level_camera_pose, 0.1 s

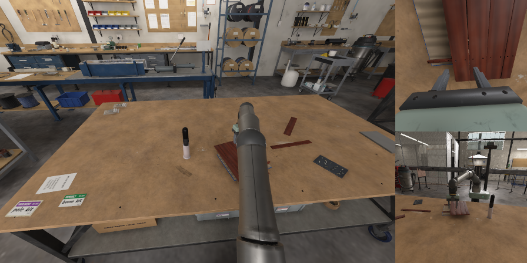R 269 614 732, 0 100 0, -93 0 -36, 58. Base. Camera 1455, 0 60 80, 100 0 0
R567653433500600500407500464058 B500500500

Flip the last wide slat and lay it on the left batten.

B500496500
